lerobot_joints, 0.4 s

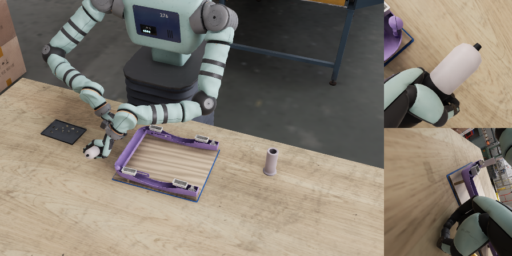R joints 41 43 -60 109 72 -55 -27, 397 -49 -1, 31 4 -95, -15 99 -1, 0, tips 15 33 91, 16 43 91, 6 38 53. L joints 43 11 -38 81 52 -68 157, 550 -79 58, 26 -92 -29, -35 -37 86, 0, tips 13 -31 102, 17 -37 103, 4 -35 101. Torso joints 240. Base. Camera 1477 688 1132, -71 -28 -64, -37 93 1
{"right_j1.pos": 40.6, "right_j2.pos": 42.7, "right_j3.pos": -59.9, "right_j4.pos": 109.0, "right_j5.pos": 71.5, "right_j6.pos": -55.0, "right_j7.pos": -26.7, "right_grip.pos": 0, "right_thumb_x.pos": 14.9, "right_thumb_y.pos": 33.0, "right_thumb_z.pos": 90.7, "right_index_x.pos": 16.0, "right_index_y.pos": 43.2, "right_index_z.pos": 91.3, "right_middle_x.pos": 5.7, "right_middle_y.pos": 37.8, "right_middle_z.pos": 52.7, "left_j1.pos": 43.3, "left_j2.pos": 11.0, "left_j3.pos": -38.5, "left_j4.pos": 80.7, "left_j5.pos": 52.0, "left_j6.pos": -68.4, "left_j7.pos": 156.9, "left_grip.pos": 0, "left_thumb_x.pos": 13.0, "left_thumb_y.pos": -31.3, "left_thumb_z.pos": 101.8, "left_index_x.pos": 17.4, "left_index_y.pos": -36.8, "left_index_z.pos": 103.1, "left_middle_x.pos": 3.5, "left_middle_y.pos": -35.4, "left_middle_z.pos": 100.8, "t1.pos": 239.6, "forward.pos": 0.0, "left.pos": 0.0, "turn_left.pos": 0.0}

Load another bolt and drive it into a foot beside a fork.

{"right_j1.pos": 40.6, "right_j2.pos": 42.8, "right_j3.pos": -59.9, "right_j4.pos": 109.1, "right_j5.pos": 71.4, "right_j6.pos": -55.0, "right_j7.pos": -26.6, "right_grip.pos": 0, "right_thumb_x.pos": 15.9, "right_thumb_y.pos": 45.0, "right_thumb_z.pos": 83.7, "right_index_x.pos": 18.0, "right_index_y.pos": 32.7, "right_index_z.pos": 83.2, "right_middle_x.pos": 5.6, "right_middle_y.pos": 38.1, "right_middle_z.pos": 53.3, "left_j1.pos": 41.8, "left_j2.pos": 11.0, "left_j3.pos": -39.0, "left_j4.pos": 82.6, "left_j5.pos": 50.8, "left_j6.pos": -69.1, "left_j7.pos": 158.1, "left_grip.pos": 0, "left_thumb_x.pos": 19.8, "left_thumb_y.pos": -49.1, "left_thumb_z.pos": 94.9, "left_index_x.pos": 14.3, "left_index_y.pos": -15.6, "left_index_z.pos": 89.1, "left_middle_x.pos": 3.7, "left_middle_y.pos": -35.2, "left_middle_z.pos": 100.9, "t1.pos": 239.6, "forward.pos": 0.0, "left.pos": 0.0, "turn_left.pos": 0.0}
